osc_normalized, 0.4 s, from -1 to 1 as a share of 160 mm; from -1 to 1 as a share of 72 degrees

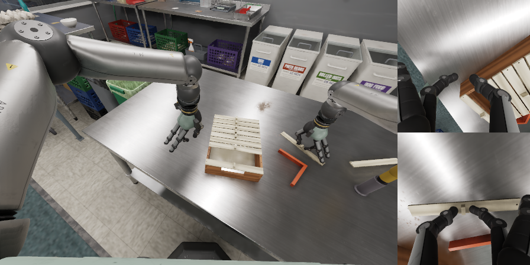R 609 -509 23, 0 0 -100, -83 -55 1, 21, tips 0 -20 145, 23 102 129, 0 18 147, -23 103 129. L 558 42 134, 0 0 -100, 58 -82 0, 21, tips 0 20 145, 23 -103 129, 0 -19 147, -23 -103 129. Base. Camera 134 0 645, 66 1 -75, 2 -100 0

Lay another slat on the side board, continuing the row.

[0.000, 0.000, 0.000, 0.000, 0.000, 0.000, 0.91, 0.000, 0.040, 0.000, 0.000, 0.000, 0.000, 0.000, -0.047, 0.000, 0.000, 0.000, 0.000, 0.000, 0.000, 0.000, 0.000, 0.000, 0.000, 0.66, 0.000, 0.000, 0.000, 0.000, 0.000, 0.000, 0.000, 0.000, 0.000, 0.000, 0.000, 0.000, 0.000, 0.000, 0.000]
